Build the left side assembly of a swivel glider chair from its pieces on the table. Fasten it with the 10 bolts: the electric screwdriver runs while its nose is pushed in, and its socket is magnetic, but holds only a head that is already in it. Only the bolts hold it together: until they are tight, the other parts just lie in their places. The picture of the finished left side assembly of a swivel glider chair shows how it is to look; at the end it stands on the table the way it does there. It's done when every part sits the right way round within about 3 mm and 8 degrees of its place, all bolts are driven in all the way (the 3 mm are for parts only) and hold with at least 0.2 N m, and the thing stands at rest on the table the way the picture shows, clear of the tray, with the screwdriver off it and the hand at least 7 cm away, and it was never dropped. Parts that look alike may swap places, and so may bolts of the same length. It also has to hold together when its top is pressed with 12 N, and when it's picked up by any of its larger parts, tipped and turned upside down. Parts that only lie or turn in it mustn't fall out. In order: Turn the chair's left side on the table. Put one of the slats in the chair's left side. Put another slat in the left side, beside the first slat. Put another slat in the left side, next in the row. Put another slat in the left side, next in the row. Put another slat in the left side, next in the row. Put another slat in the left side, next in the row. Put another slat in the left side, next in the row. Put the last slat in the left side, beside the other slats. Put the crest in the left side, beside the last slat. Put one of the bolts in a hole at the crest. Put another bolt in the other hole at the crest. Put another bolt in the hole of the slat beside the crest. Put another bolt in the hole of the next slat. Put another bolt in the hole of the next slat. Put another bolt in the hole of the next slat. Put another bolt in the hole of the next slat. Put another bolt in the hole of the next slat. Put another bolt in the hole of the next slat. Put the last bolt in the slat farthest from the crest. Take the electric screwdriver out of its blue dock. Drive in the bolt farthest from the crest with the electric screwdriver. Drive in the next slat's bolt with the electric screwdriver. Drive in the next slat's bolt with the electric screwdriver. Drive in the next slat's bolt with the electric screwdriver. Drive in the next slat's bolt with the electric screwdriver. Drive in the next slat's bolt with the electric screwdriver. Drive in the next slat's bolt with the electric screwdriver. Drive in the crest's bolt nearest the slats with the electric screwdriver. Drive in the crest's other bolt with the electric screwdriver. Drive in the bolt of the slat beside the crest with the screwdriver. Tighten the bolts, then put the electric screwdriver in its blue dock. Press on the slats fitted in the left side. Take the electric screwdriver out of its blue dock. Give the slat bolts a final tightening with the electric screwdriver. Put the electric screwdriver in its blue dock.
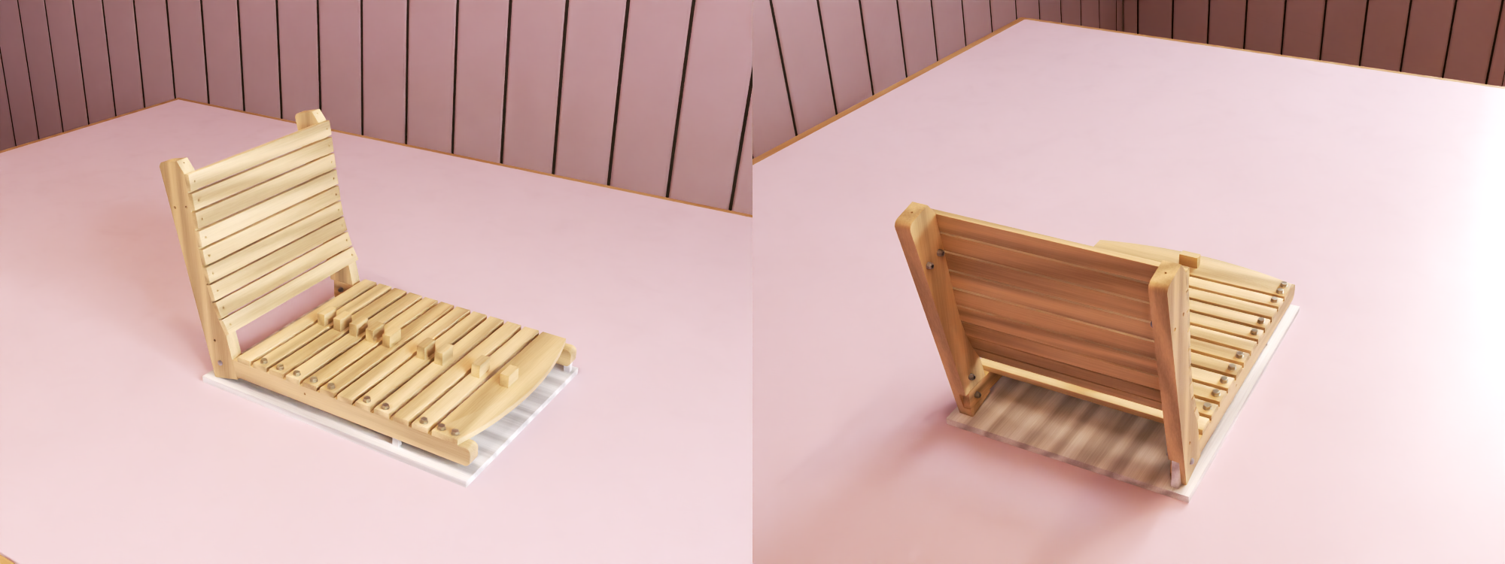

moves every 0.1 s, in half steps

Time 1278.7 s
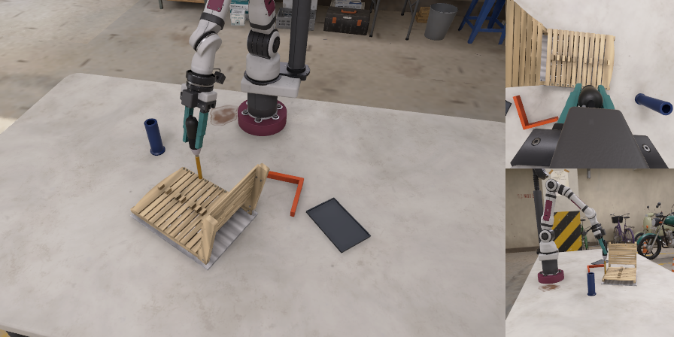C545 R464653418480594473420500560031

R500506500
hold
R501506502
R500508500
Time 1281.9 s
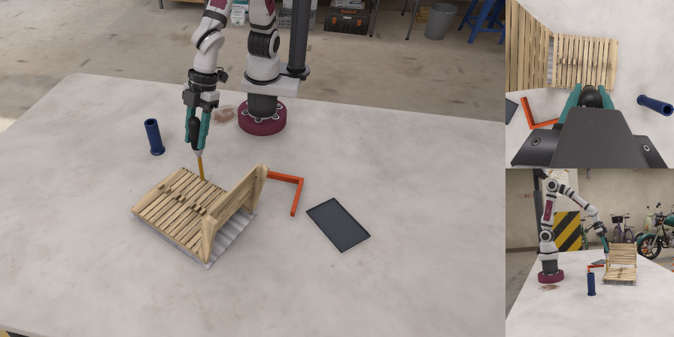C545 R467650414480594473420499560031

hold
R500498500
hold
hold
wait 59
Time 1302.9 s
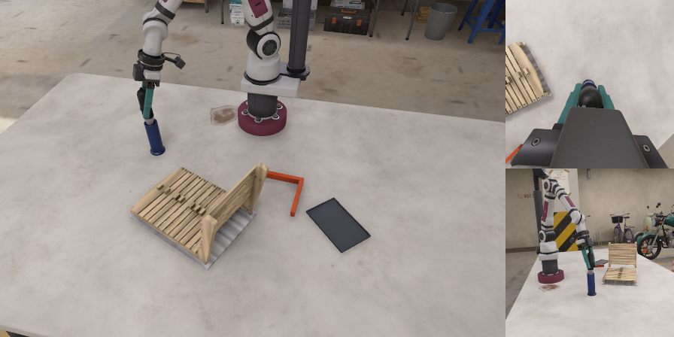C545 R424659459471595487460500592031

hold
R500502500500500500519
hold
hold
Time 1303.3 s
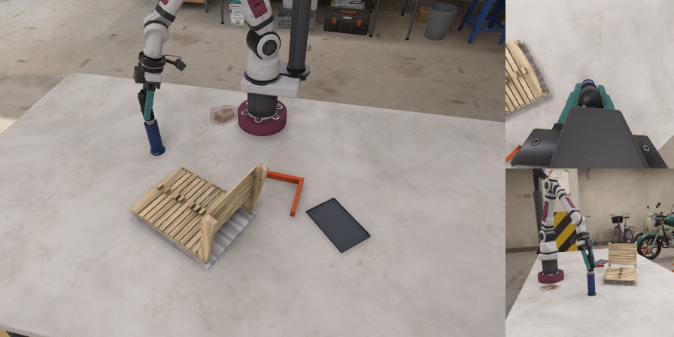C545 R424660459471595488460500592034

hold
hold
hold
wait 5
R505500502
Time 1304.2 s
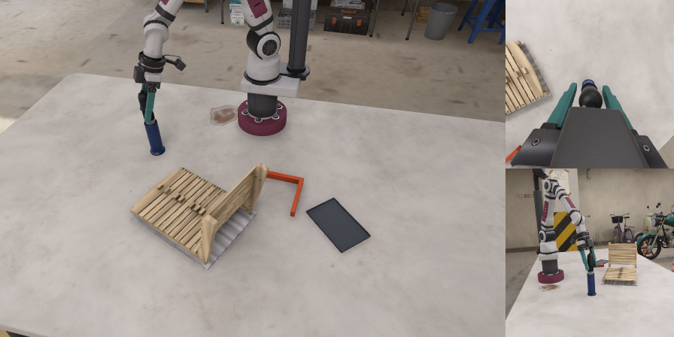C545 R424660459471595488460500592050

R513500506
R523498510
R534496515
R545486521
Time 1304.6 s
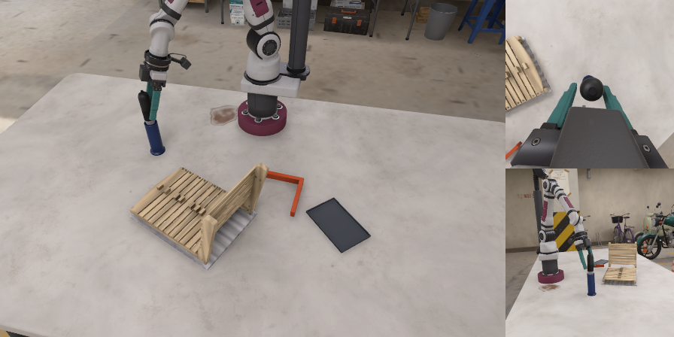C545 R429660461471595487460500592050

R554474524
R557464525
R556462523
R544468520
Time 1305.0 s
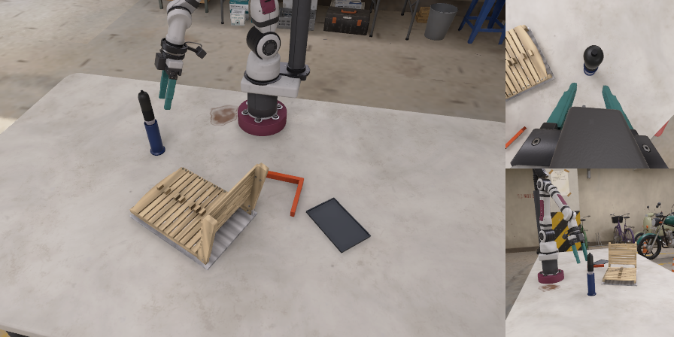C545 R440653466470595487460500592050

R528478513
R513490506
hold
hold
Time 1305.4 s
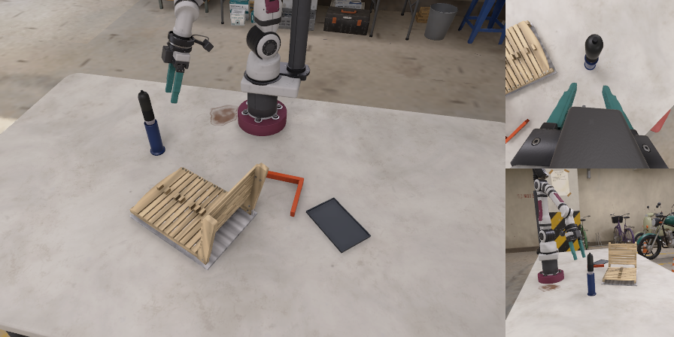C545 R444650468471595487460500592050

R500500500
hold
hold
hold
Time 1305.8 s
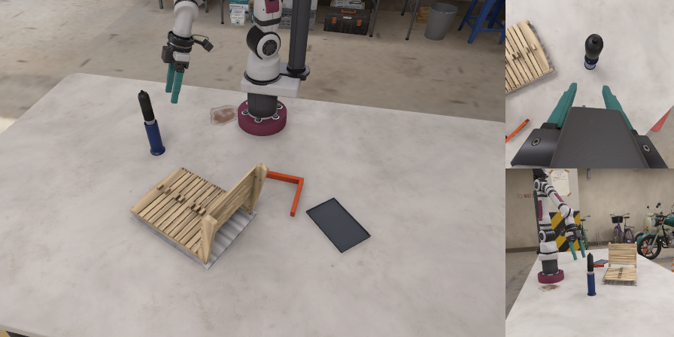C545 R444650468471595488460500592050

hold
hold
hold
hold
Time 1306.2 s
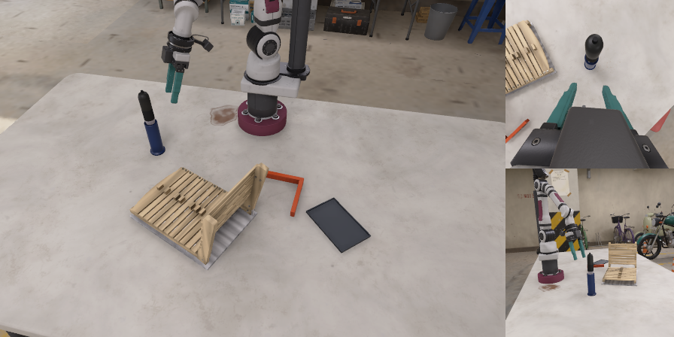C545 R444650468471595488460500592050

done
